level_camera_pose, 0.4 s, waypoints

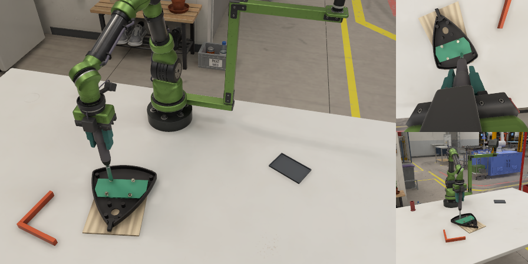R -268 688 724, 0 100 1, -98 0 18, 35. Camera 878, 0 67 74, 100 0 0
R433672431500600501402500518035

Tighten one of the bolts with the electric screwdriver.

R433673431500600501402500518000
